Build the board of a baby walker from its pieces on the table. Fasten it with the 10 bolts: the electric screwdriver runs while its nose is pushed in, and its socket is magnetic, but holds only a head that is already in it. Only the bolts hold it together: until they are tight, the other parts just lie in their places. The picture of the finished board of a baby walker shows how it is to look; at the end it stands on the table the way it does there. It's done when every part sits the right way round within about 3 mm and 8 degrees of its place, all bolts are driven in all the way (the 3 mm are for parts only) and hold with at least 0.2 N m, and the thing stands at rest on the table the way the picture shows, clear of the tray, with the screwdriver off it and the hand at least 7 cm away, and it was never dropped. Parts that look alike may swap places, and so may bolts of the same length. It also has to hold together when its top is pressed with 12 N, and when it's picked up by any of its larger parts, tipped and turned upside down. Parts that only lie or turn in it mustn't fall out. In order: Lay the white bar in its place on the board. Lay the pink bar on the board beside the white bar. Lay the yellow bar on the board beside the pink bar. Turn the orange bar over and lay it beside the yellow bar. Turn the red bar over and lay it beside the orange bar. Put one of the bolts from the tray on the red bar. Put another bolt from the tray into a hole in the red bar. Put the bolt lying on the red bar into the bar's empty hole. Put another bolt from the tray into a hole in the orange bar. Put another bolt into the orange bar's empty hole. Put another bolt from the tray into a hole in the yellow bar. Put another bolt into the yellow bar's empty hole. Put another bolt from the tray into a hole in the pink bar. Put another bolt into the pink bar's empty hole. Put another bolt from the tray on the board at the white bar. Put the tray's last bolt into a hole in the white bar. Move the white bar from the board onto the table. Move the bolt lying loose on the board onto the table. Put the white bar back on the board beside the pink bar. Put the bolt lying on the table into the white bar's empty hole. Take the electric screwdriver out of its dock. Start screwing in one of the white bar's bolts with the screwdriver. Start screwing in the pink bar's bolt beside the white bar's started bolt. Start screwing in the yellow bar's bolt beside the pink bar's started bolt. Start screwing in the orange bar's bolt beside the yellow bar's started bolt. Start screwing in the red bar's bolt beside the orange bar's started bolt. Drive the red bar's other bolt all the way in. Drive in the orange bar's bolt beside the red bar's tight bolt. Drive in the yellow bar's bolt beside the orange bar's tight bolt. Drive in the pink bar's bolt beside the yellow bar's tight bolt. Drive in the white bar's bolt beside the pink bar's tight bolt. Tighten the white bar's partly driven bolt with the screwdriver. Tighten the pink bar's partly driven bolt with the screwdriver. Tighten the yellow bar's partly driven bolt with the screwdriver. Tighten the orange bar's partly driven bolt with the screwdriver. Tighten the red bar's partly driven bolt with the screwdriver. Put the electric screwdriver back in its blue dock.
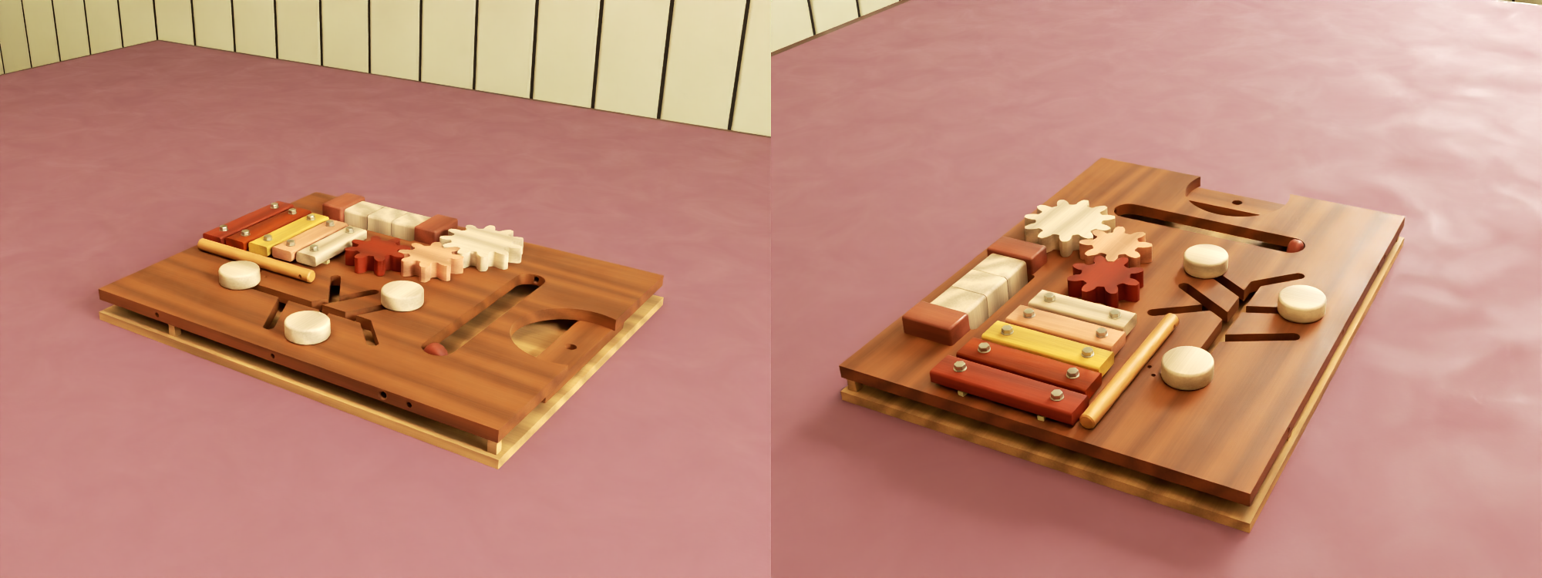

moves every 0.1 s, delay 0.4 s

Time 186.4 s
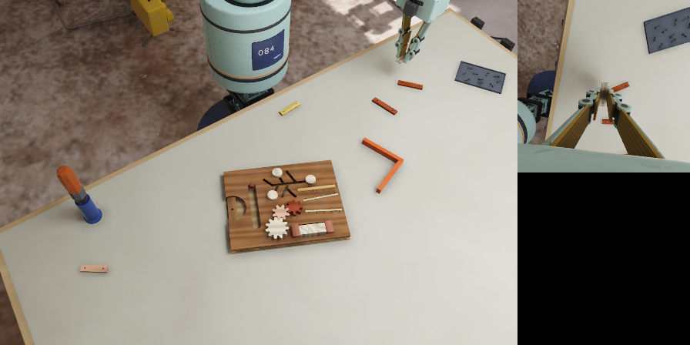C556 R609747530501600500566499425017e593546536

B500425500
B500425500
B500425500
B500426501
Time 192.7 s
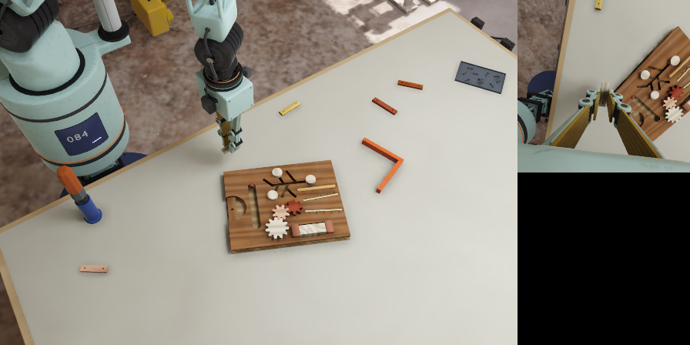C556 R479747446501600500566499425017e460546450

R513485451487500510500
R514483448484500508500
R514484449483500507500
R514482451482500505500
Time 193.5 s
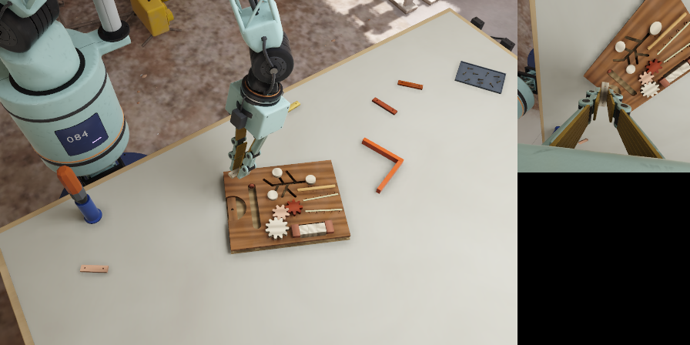C556 R487740421478596485566504425017e463550445

R519473456481500500500
R519473456481500500500
R519472457482500499500
R520471459482500499500
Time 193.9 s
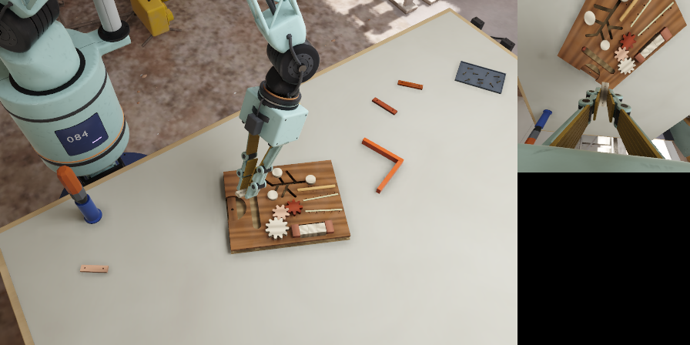C556 R493731399472589465565491424017e464551444

R519470462482501498500
R521468464482500498500
R522465464481500497500
R522463465482500496500
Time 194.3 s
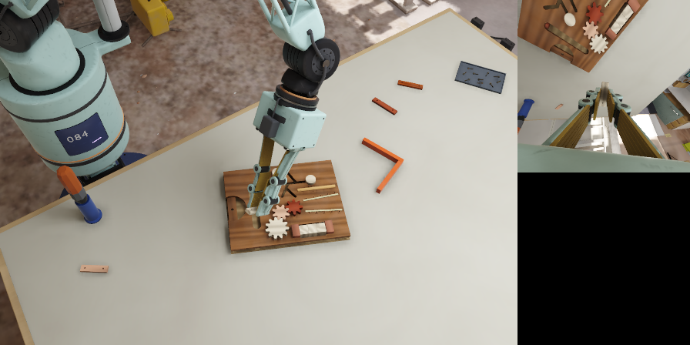C556 R501720381471580447563475427017e465552444

R523463467482500496500
R523461469482500495500
R523460470482499495500
R523459472482499495500
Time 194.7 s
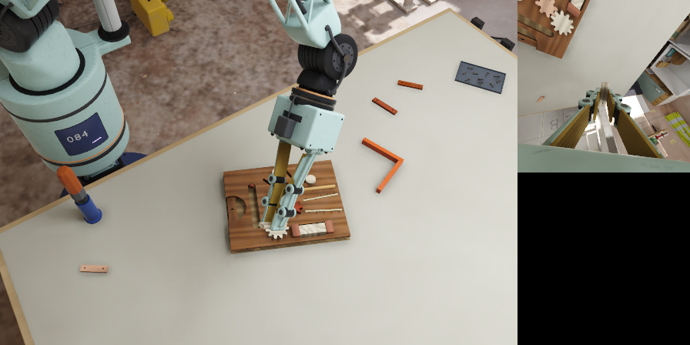C556 R508707366472568432561458433017e467554443

R522458474482499494500
R522457477481499493500
R520456479481499493500
R520456481482499493500
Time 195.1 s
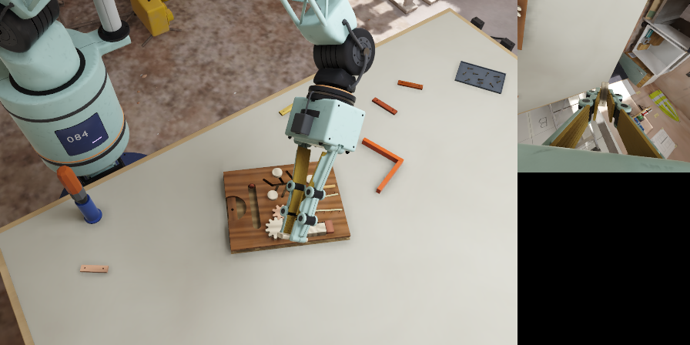C556 R517691352474554420556441442017e467555443

R520454482482499493500
R521453484482498492500
R521453487482498492500
R520451489482498492500
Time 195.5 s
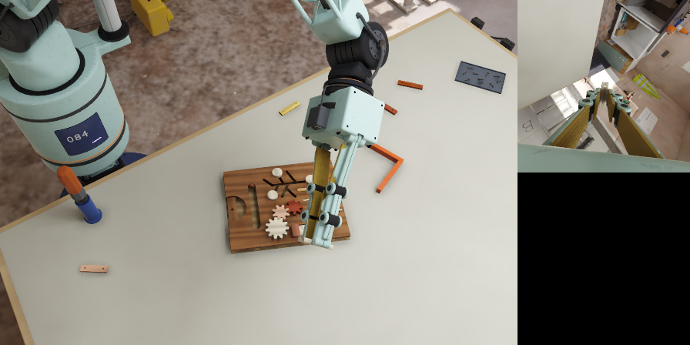C556 R526674342477537410550425457017e468556442

R519450491482498492500
R519450491482498491500
R518451492481497490500
R517451495481497490500
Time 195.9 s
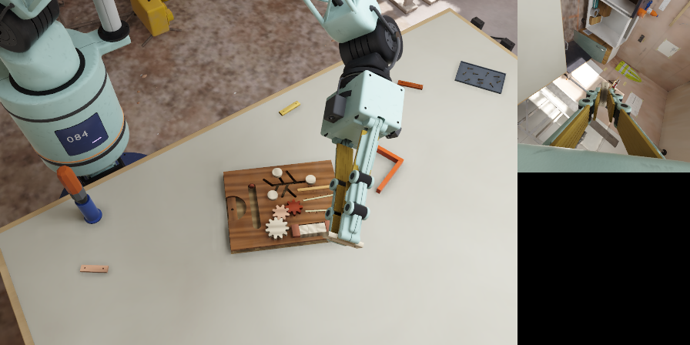C556 R534655335481519404541412475017e469557442

R516450498481497490500
R515451502482497491500
R515454504483496491500
R513460505484496492500
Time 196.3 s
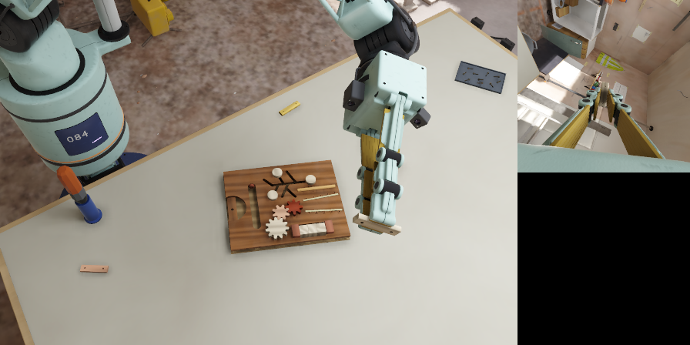C556 R541634330483500402529404495017e470558442

R510467504486497493500
R507475502489498495500
R505482502492498497500
R503491501496498498500
